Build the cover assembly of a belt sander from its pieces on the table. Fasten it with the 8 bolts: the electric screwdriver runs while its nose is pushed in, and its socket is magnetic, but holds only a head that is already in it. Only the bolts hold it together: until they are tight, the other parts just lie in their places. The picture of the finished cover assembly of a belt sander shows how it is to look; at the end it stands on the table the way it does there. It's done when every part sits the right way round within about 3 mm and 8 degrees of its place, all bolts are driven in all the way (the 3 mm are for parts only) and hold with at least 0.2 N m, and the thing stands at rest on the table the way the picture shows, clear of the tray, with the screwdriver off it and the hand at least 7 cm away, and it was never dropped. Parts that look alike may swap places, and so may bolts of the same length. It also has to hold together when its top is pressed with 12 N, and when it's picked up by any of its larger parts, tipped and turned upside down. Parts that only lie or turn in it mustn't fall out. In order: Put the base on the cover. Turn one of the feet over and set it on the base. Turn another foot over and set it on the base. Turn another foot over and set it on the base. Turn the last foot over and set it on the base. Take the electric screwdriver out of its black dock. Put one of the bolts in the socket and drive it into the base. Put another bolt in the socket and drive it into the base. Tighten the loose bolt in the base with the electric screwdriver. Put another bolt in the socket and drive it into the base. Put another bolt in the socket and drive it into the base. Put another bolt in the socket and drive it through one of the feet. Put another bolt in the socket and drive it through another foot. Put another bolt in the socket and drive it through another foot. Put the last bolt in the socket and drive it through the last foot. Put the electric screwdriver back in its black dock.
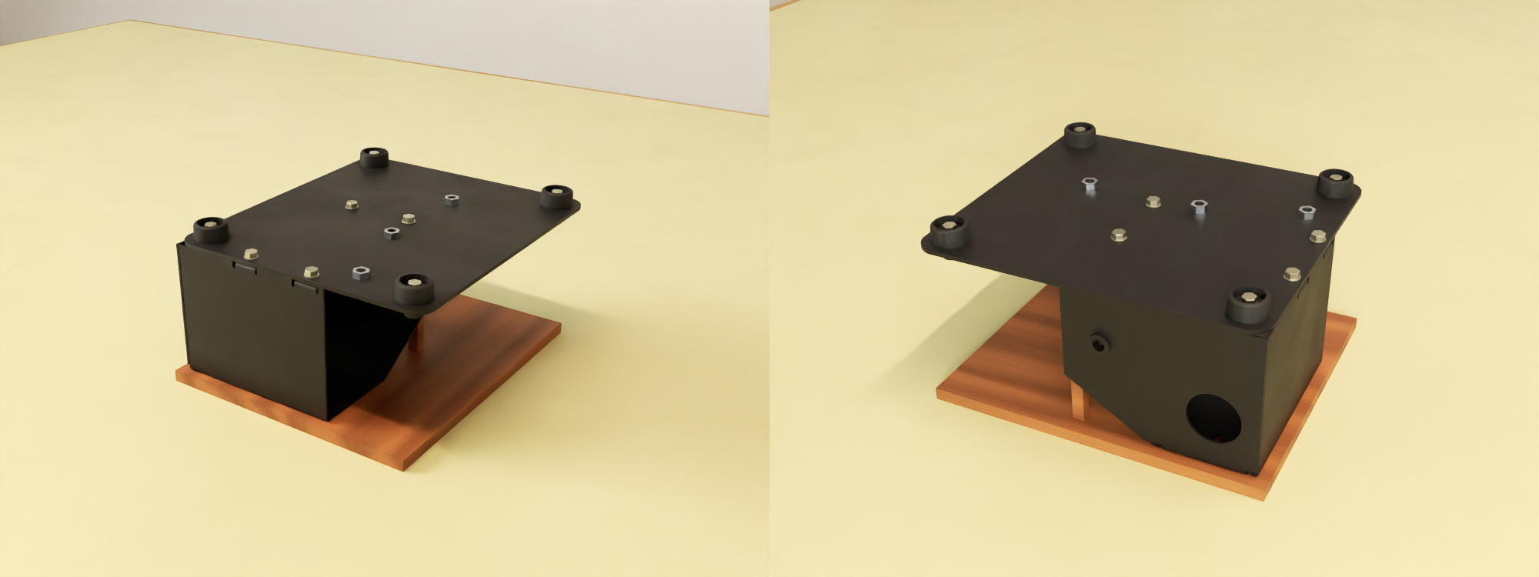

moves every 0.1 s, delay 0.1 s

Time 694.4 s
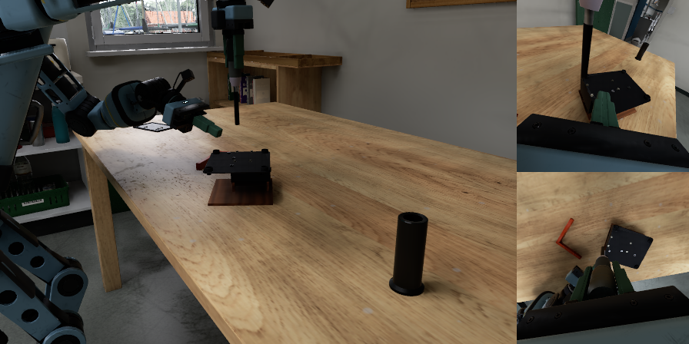C518 R486521505501600501549500413035e480474428 L476558500579538452448500415000e372558569

hold
hold
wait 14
L499500501500500501514
L497501506499500502510
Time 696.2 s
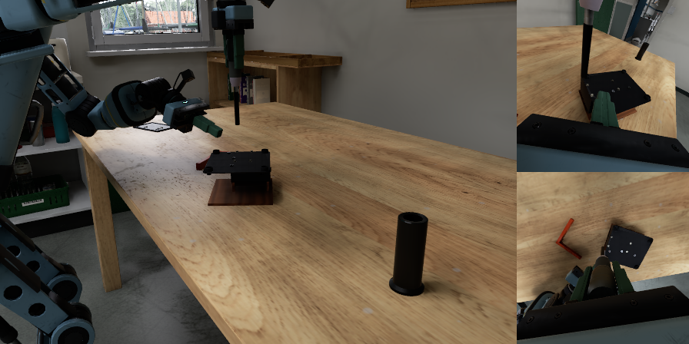C518 R486521505501600501549500413035e480474429 L476558500579538452448500415000e372558569

L494502513498499504500
L489503523496499509500
L484504532494498512500
L480505541494497515500
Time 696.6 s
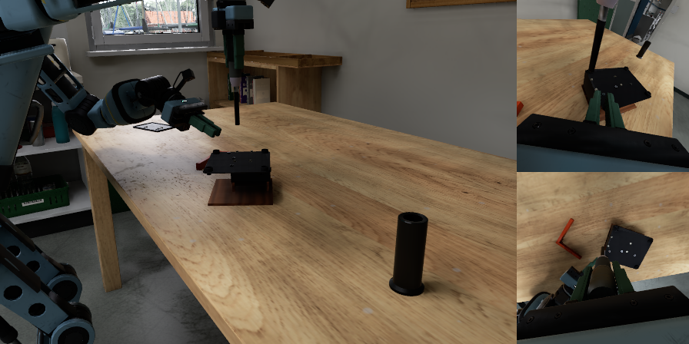C518 R486521505501600501549500413035e480474428 L473559508575544451449491414010e369557577

L477507545493497517500
L477506547493497517500e482485535
L477507546494496518500
L477507546494495518500
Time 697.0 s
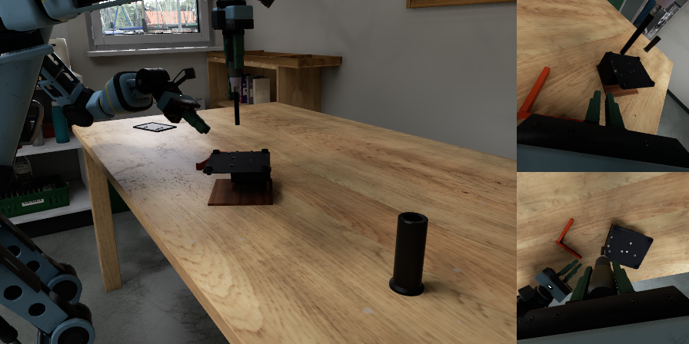C518 R486521505501600501549500413035e480474428 L463562527565556450459471414010e360552591

L476507546494495518500
L476507547495494518500
L476507547496494518500
L476507547497494518500
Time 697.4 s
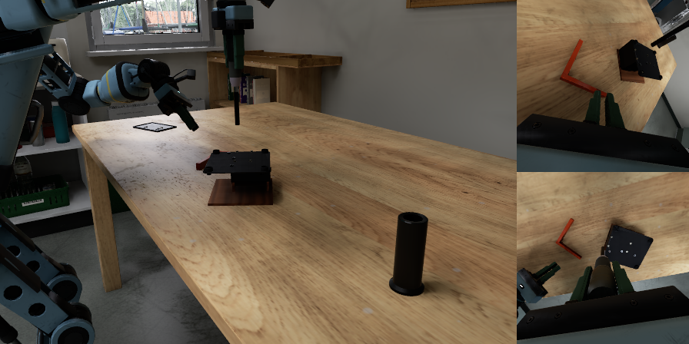C518 R486521505501600501549500413035e480474428 L452565548553568450477455414010e352545602

L476506546497493518500
L477506546497492517500
L477506546498492517500
L477506546499492517500
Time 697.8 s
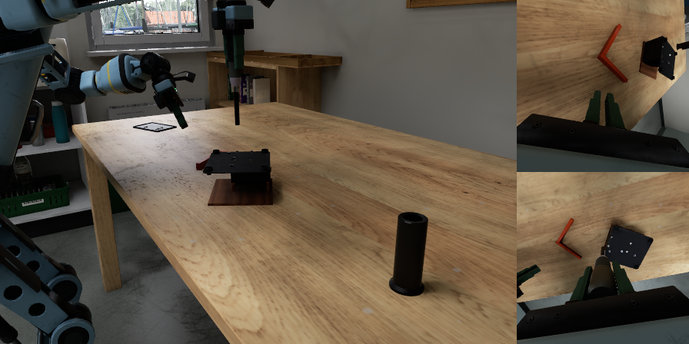C518 R486521505501600501549500413035e480474428 L442567568539578451499447415010e345538609

L476505547499492518500
L476505547499491518500
L476505546500491517500
L476505546501491517500
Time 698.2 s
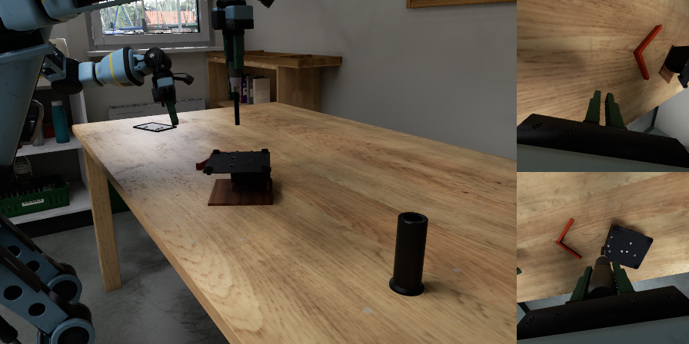C518 R486521505501600501549500413035e480474428 L432569589523586454524449417010e342531614

L475505547502491517500
L475506547503491516500
L475505547503490516500
L475505547503490516500
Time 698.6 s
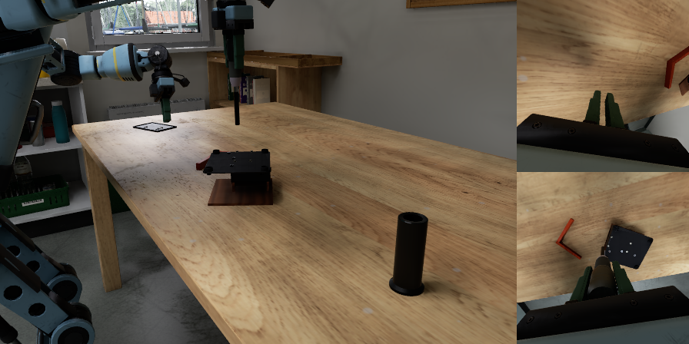C518 R486521505501600501549500413035e480474429 L421572610508591459547460421010e341525617

L476506547504490516500
L477506547505490516500
L477505546506490516500
L477505545506491515500
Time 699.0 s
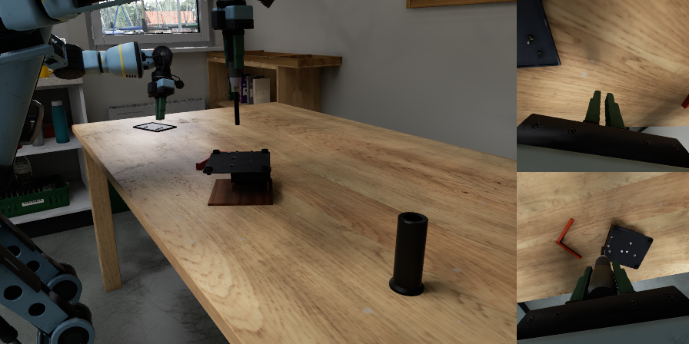C518 R486521505501600501549500413035e480474429 L410574630491593464567478429010e346521619

L479507542506492513500
L484511533506493510500
L489514524505495508500
L493516514
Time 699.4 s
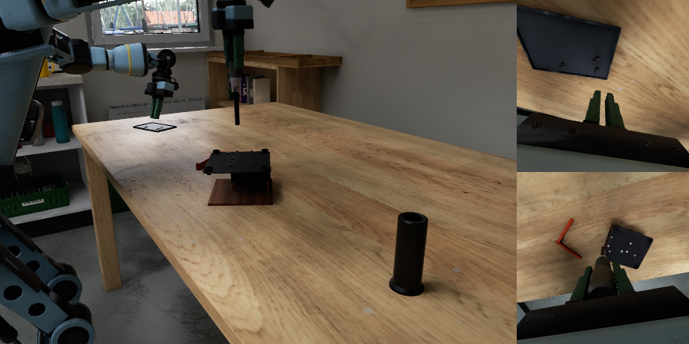C518 R486521505501600501549500413035e480474429 L402577647479593469578496437010e352518619

L498515505501499502500
L499512502
L500507501
L500503500
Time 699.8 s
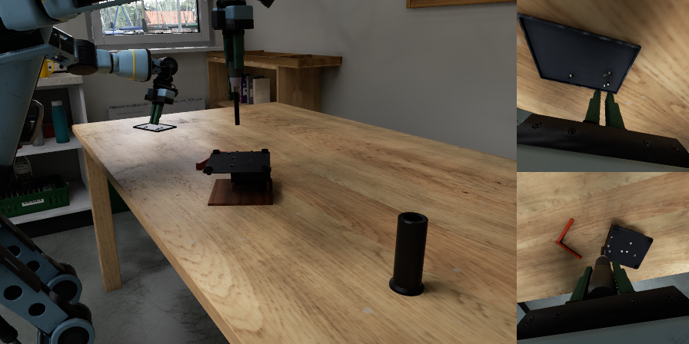C518 R486521505501600501549500413035e480474429 L401583649476592470579500438010e355519618

hold
hold
hold
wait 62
L500502500501501500500
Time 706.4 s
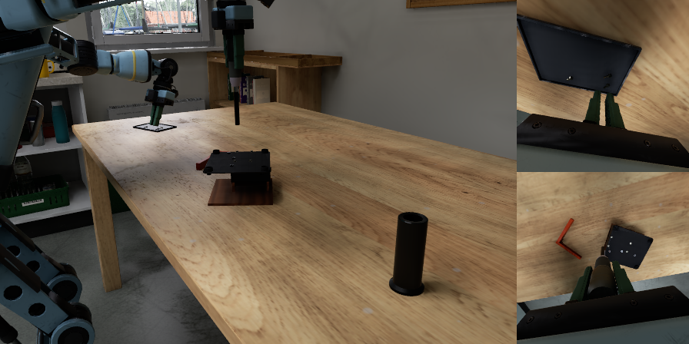C518 R486521505501600501549500413035e480474429 L401583649477592470579500438010e355519618

L501503500501502500500
L501505500500502500500
L501506500500502500500
L500506500500502500500
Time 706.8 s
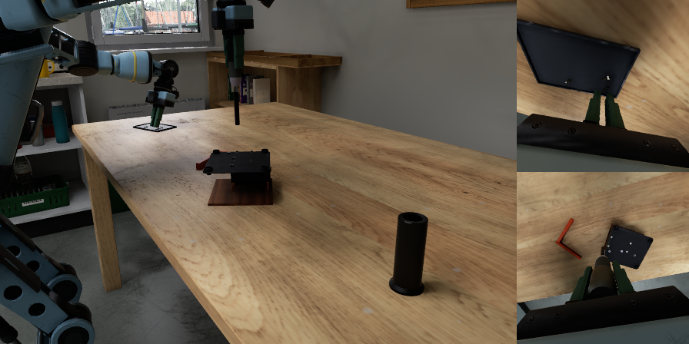C518 R486521505501600501549500413035e480474429 L401585649476593471577500436010e356520617

L500504500
L500503500
L500503500
hold
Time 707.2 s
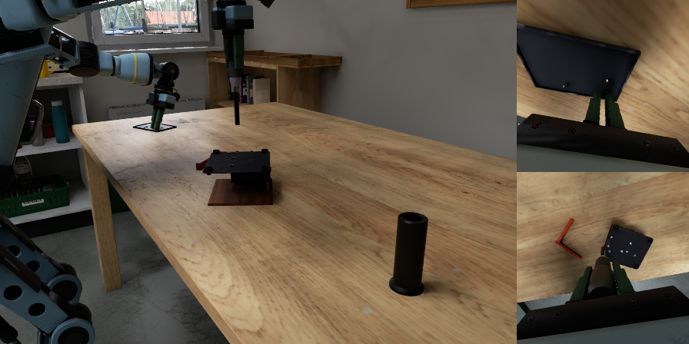C518 R486521505501600501549500413035e480474429 L401587649475593471576500435010e357520617

hold
L500501500500500500490
hold
L499501500
hold
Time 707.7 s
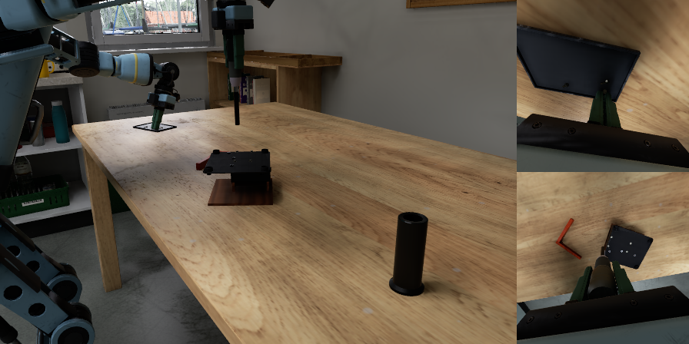C518 R486521505501600501549500413035e480474429 L401587649476593471576500435002e357520617

hold
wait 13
L499498500
L499495500
L501489497499501499500
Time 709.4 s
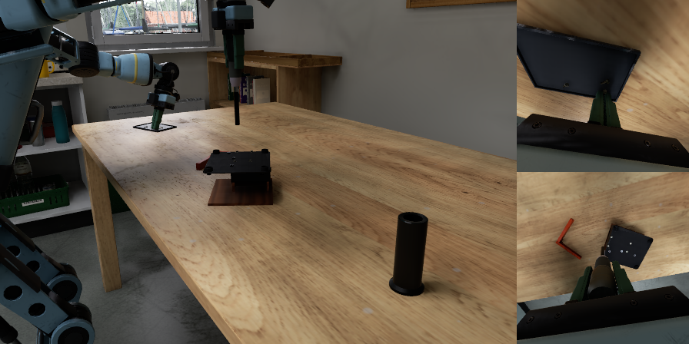C518 R486521505501600501549500413035e480474429 L401587649475593471576500435002e356520617

L504483493498502498500
L508482484496505495500
L514483473494509492500
L519486463492512489500
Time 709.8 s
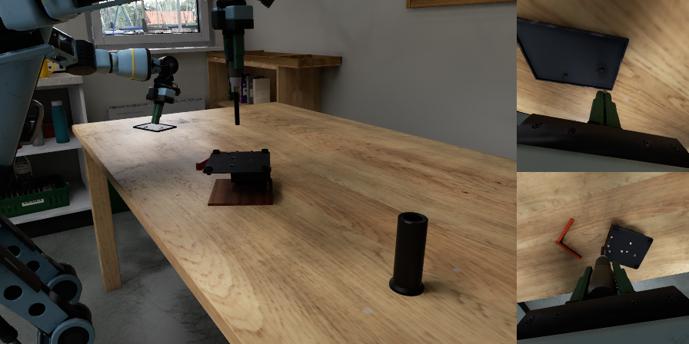C518 R486521505501600501549500413035e480474429 L404580644479593469572493431002e351519619

L522489455490515487500
L524491451490516485500
L524491451491516484500
L524491451491516483500
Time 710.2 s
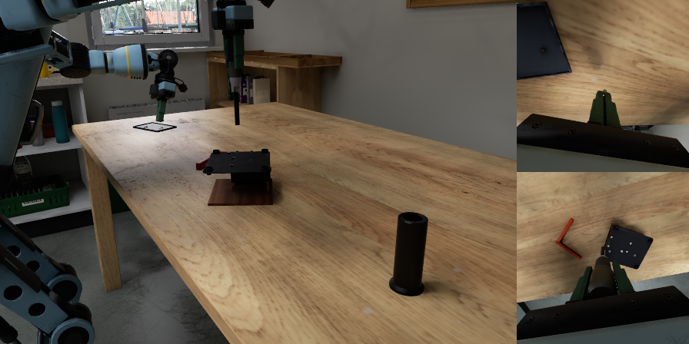C518 R486521505501600501549500413035e480474429 L413575625490591461551471419002e347523618

L524491451491515483500
L524491451492515483500
L524491451494515482500
L523491452495515481500
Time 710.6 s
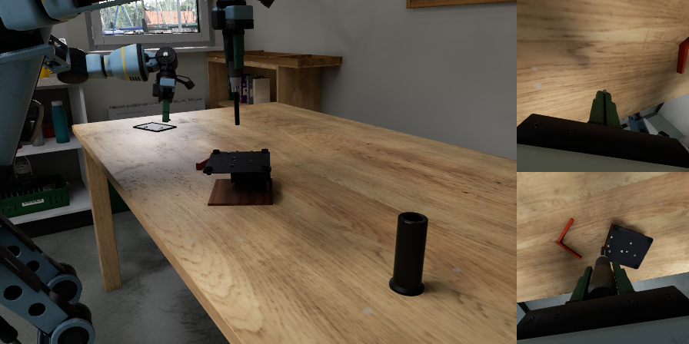C518 R486521505501600501549500413035e480474429 L424571603502587451521452415002e347527616

L523491452495515481500e505516490
L523491451495514481500
L524490452496514481500
L524489452497514480500
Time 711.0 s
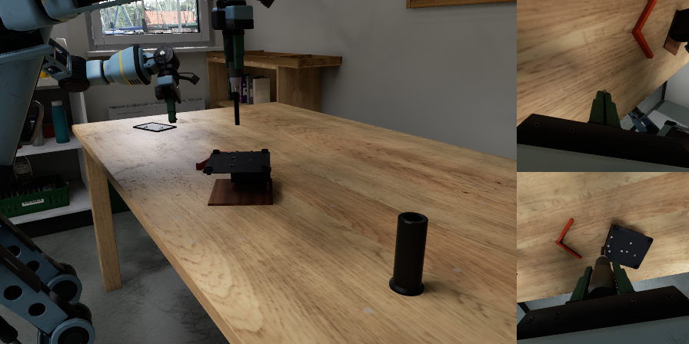C518 R486521505501600501549500413035e480474429 L434567582515581444487445417002e350534611

L524490452498513480500
L524490452498512480500
L524490451499512479500
L523490452500511479500
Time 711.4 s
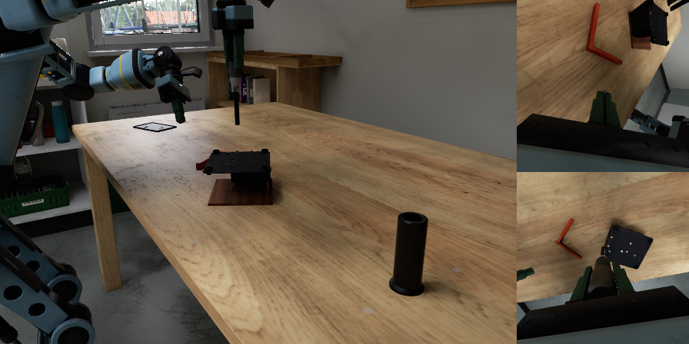C518 R486521505501600501549500413035e480474429 L444562560526573437455452425002e357540605

L523490452500511478500
L524490452501510478500
L524490453502510478500
R497498501 L523490455502509479500
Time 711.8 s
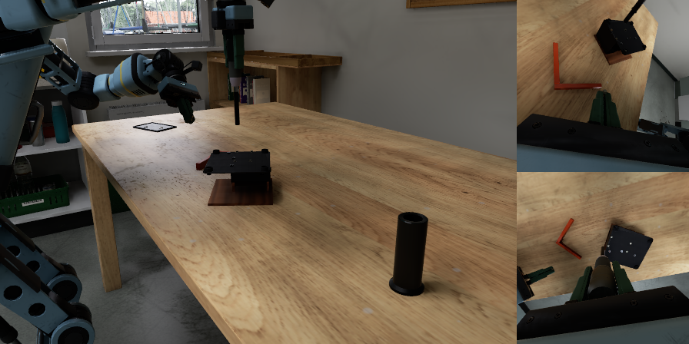C518 R486521505501600501549500413035e480474429 L455558539538563433430472434002e364546596

R492496504 L522492456502508480500
R484493508 L520495461502506483500
R477491510 L517499468502504487500
R473491512 L513502477501502492500
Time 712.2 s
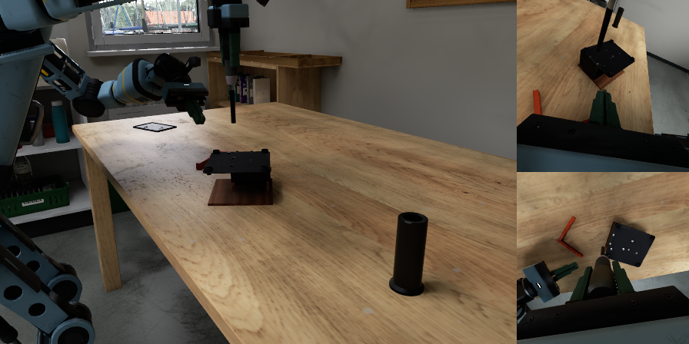C518 R481519508501600501549500413035e480473431 L464555521546554430418495442002e372549587

R473493513 L509505485
R478497511 L506506491
R485501508 L504505494500500500500
R491503504
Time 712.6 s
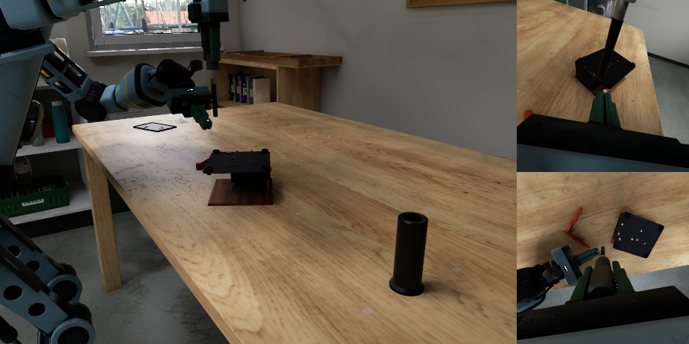C518 R471517513501600501549500413035e480471437 L468557515548552429418499443002e374550583

R496503502 L501501499
R499502501
hold
hold
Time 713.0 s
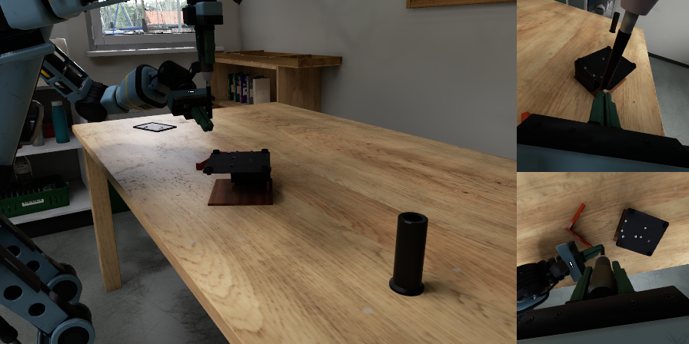C518 R469518514501600501549500413035e480472437 L468558514548552429417499444002e374550583

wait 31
L500500500500500500509
L499499501
L499497501
L499497501
L500497500
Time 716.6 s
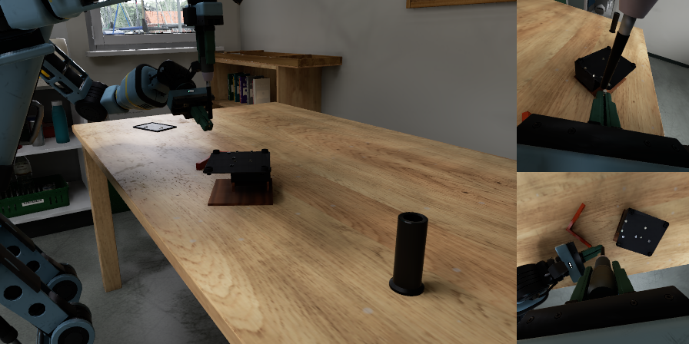C518 R469519514501600501549500413035e480472437 L468557514548552429417499444002e374550583

L500496500
L500495500
L500496500
L500496499499500498500
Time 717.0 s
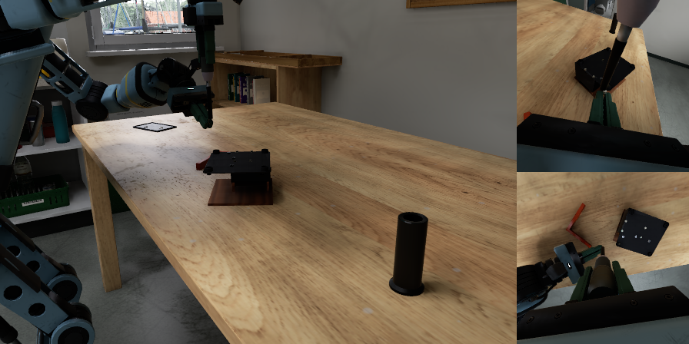C518 R469518514501600501549501413035e480472437 L468556514548552429418499443003e375549584

L500497498493500494509
L501497498487501491500e483515491
L501499499485500490500
L501498499486500490500
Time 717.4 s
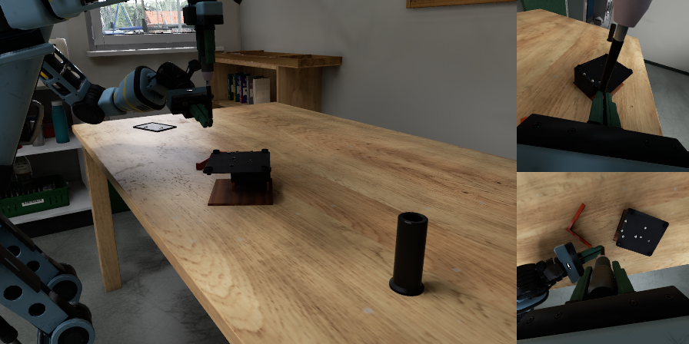C518 R469518514501600501549501413035e480472437 L468555514551538423417500444003e369555581

L500499499486500490500
L501499498485500490500
L501499498485500490500
L501498499487500491500
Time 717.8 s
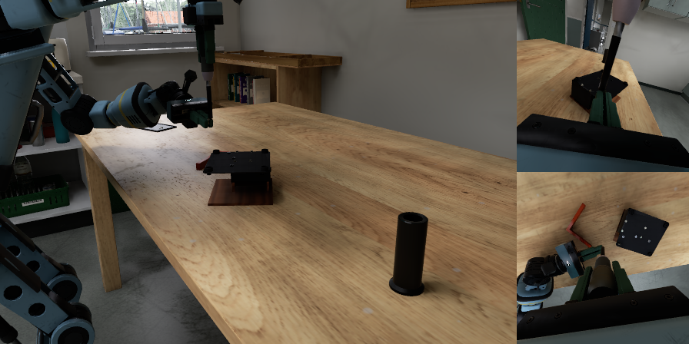C518 R469518514501600501549500413035e480472437 L469555513555512418417500444003e363561573

L501498499492499494500
hold
L500499501500500500500
L501499501
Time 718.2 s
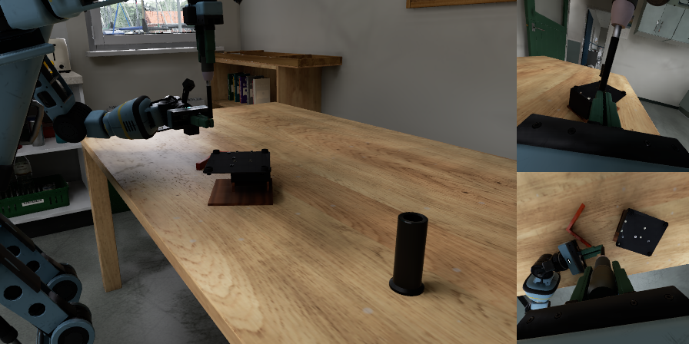C518 R469518514501600501549500413035e480472437 L469555513556500417417500444003e362563569

L502499501
L502498501
L501495501
L500494500
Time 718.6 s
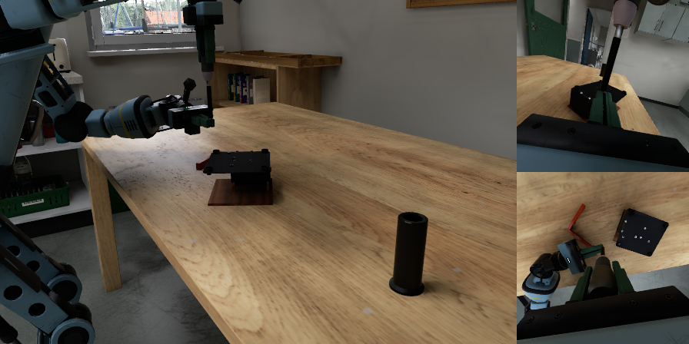C518 R469518514501600501549500413035e480471437 L470554513556501417417500444003e363562570

L500495500
hold
hold
L500497500
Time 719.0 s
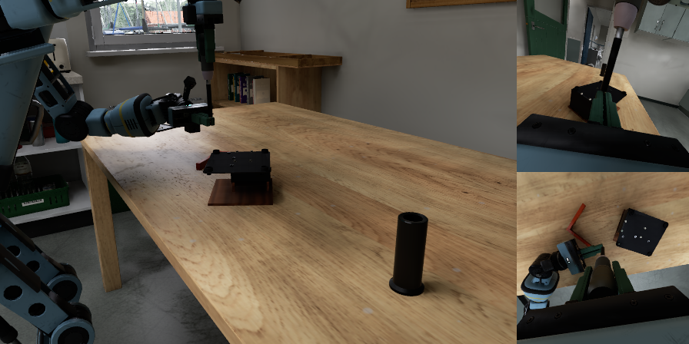C518 R469518514501600501549501413035e480471437 L470554514556501417417500444003e363562570

hold
L499498499
L499499499
L499499499
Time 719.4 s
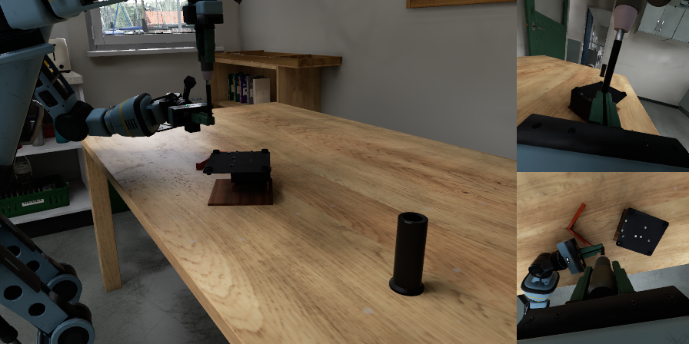C518 R469518514500600501549501413035e480471437 L470553513556501417417500444003e363562570

L500498499
L500499499
L500500500
L500501501
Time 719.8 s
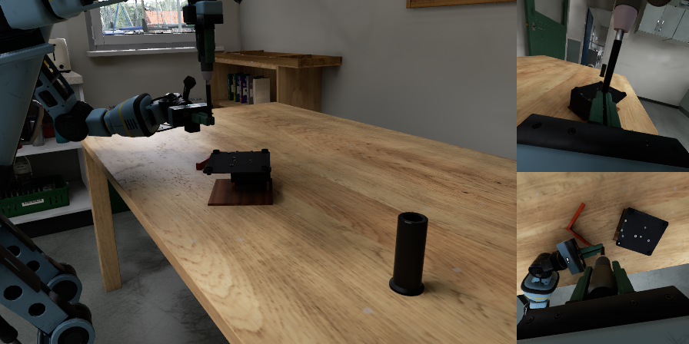C518 R469518514500600500549500413035e480471437 L470553513556501417417500444003e363562570

L500502501
hold
hold
hold
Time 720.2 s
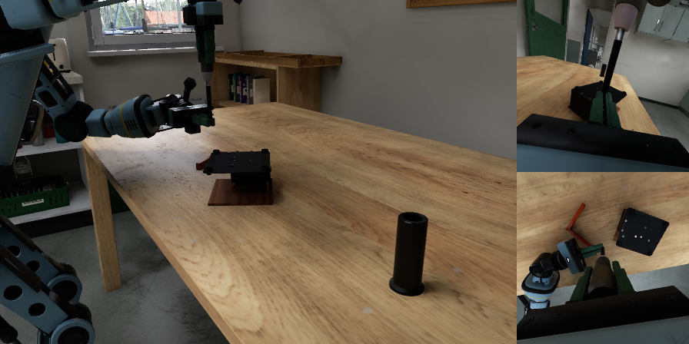C518 R469518514500600501549501413035e480472437 L470554513556501417417500444003e363562569

hold
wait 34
L500500500500500500490
hold
L499501500500500499515
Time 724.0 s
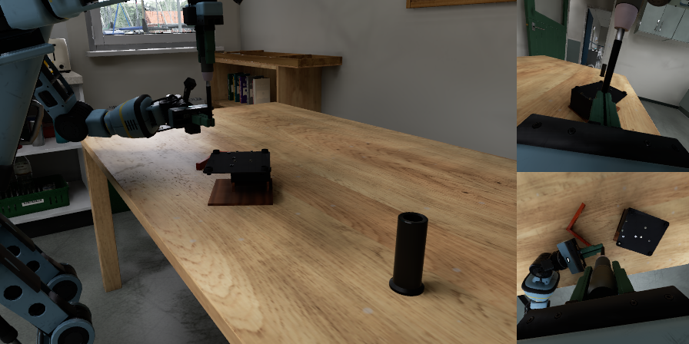C518 R469518514500600501549501413035e480472437 L470554513556501417417500444001e363562569

L499502500500500500513
hold
L500501500500500500500
L500500500
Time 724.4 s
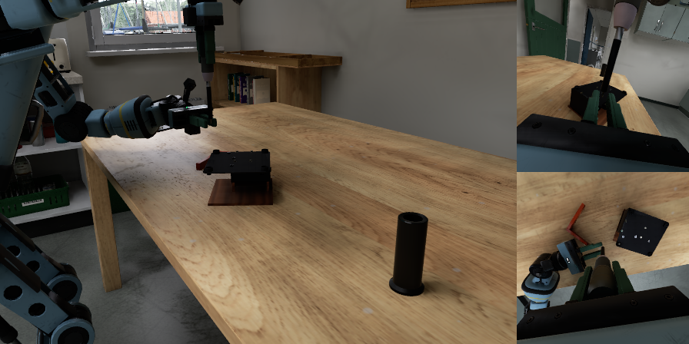C518 R469519514501600501549500413035e480472437 L470555513556501417417500444014e363562569

hold
hold
L499500502
L497500505
R501499499 L492501511
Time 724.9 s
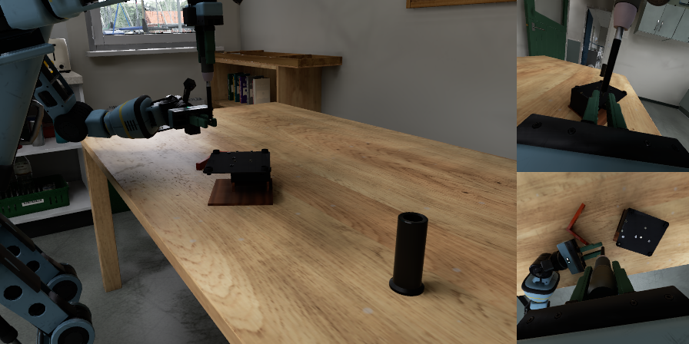C518 R469519514501600501549500413035e480472437 L469555514556501417417500444014e362562570

R504498498 L487501519
R511499494 L483502528501500503500
R520502491 L479503536502500506496
R528506487 L477505542503500511500
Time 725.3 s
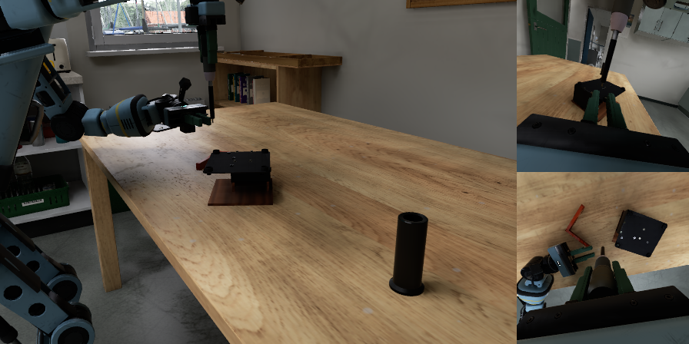C518 R473518512501600501549500413035e480473434 L463555524556503418418498443014e355561578

R535509483 L477507545505499515500
R540510481 L478508547506498517500
R541511480 L479510547507498519500
R537512482 L479510548507497520500
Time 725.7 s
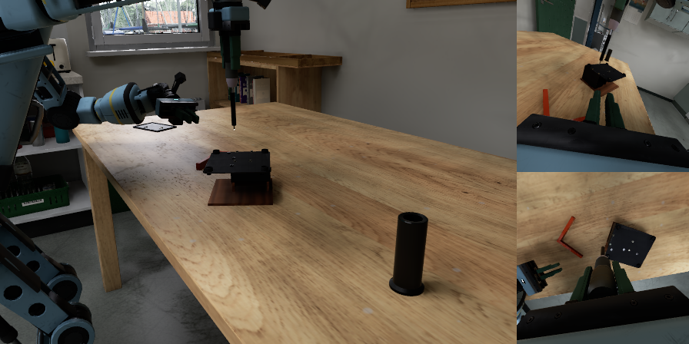C518 R489523504500600501549501413035e480477427 L453558544555523420421484441010e346553595

R531513485e500505489 L479510548507496520500
R522513489 L479510549508495520500
R514511493 L478509549508495519500
R508507496 L478508549508494518500
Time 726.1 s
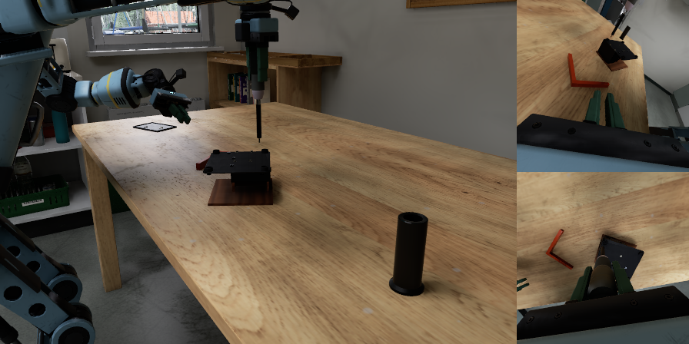C518 R501529498500600501549501413035e480479423 L444563566550548428433469433010e339542608

R503506498 L477511549508493518500
R501503500 L477510549509492518500
L477509549509492518500
L477509549509491517500
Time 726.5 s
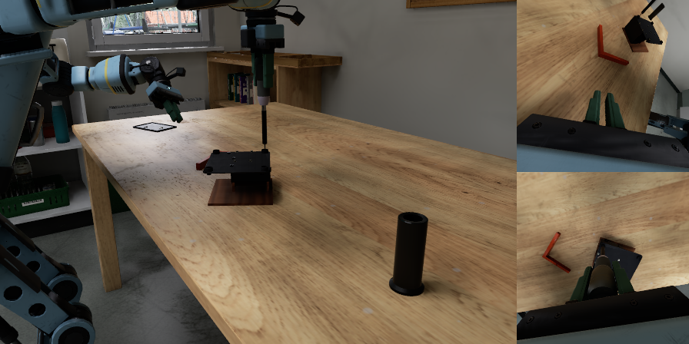C518 R502531498501600501549500413035e481480423 L434567587541569440451462422010e334531615

L477508550509491517500
L477508550510490516500
L478508550511489516500
L477508550511489515500
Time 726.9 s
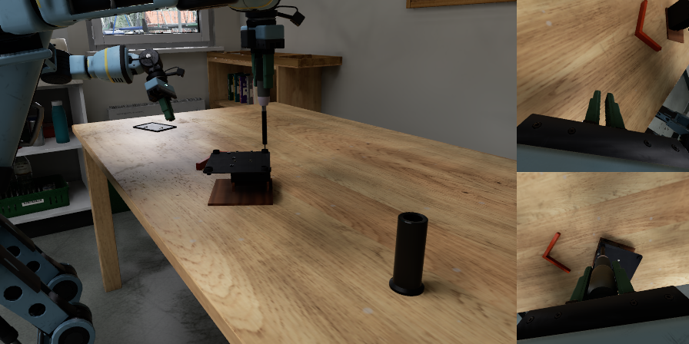C518 R502531498501600501549500413035e481480423 L424570609530585457473464411010e332524619

L477507550511489514500
L477507550512488514500
L477507550512488513500
L478507550513488512500
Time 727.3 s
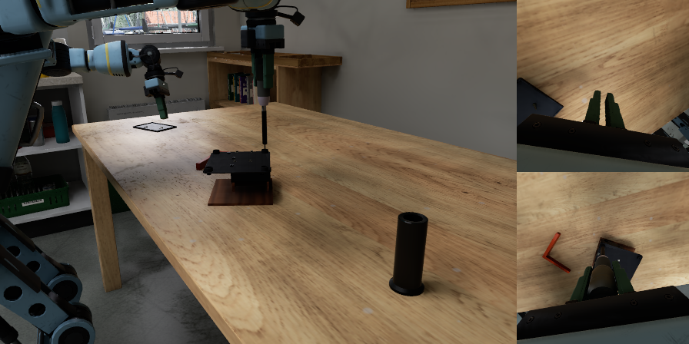C518 R502531498501600501549500413035e481480423 L414573632516596477496477403010e332519621

L478508549513488512500
L481510541511490510500
L485513532509492507500
L490515521507495504500
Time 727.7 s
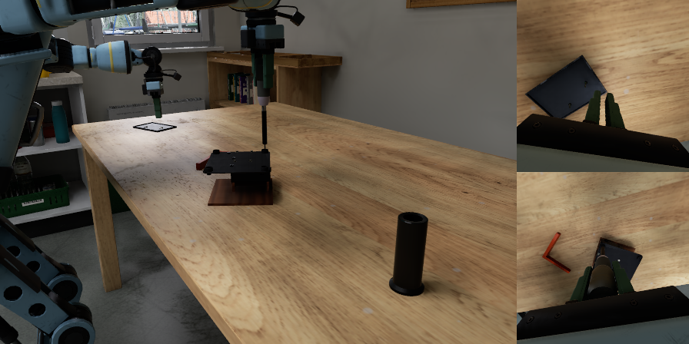C518 R502531498501600501549500413035e481480423 L405577651503600495515495401010e335518621

L495516511504498502500
L499514504
L500510501
L500506500
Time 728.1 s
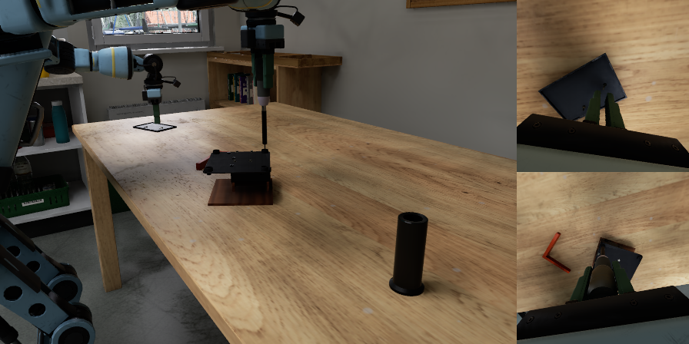C518 R502531498501600501549500413035e481480423 L403584656500600500518500402010e336519621

hold
hold
hold
hold
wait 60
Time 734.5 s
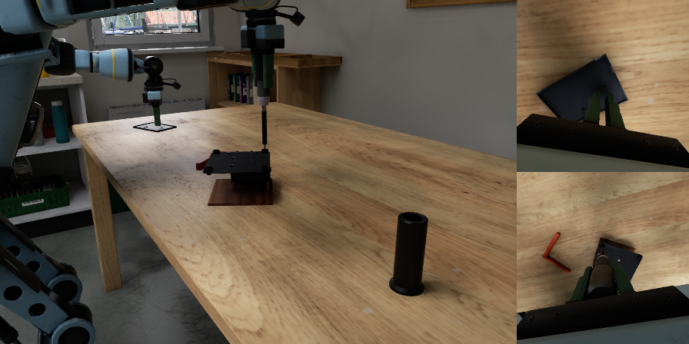C518 R502531498501600501549500413035e481480423 L403585656500600500518500402010e336520621

hold
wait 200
L499501500
L499503500500501500500
R500500500 L499506500500503500500
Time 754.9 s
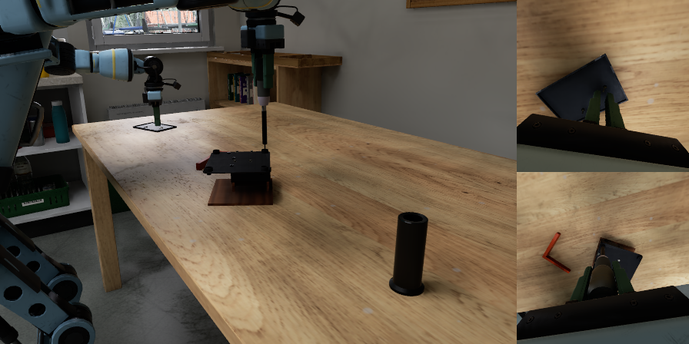C518 R502531498501600501549500413035e481480423 L403585656500600500518500402010e336520621

R500501500 L500507500
R500502500 L500507500500501500500
L500505500
R500501500 L500503500500500500490
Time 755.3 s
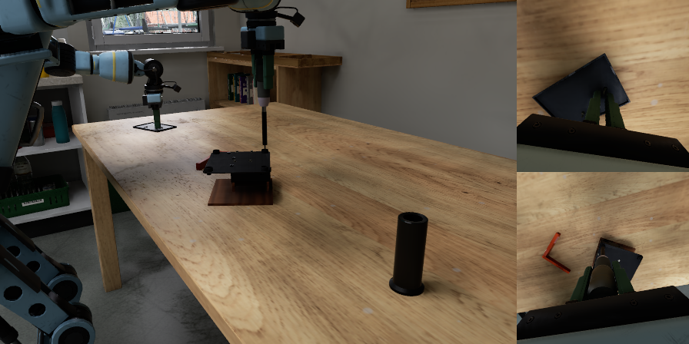C518 R502532498501600501549500413035e481481423 L403588656500600500515500401010e336521620

hold
R500501500
R500501501
R500502500
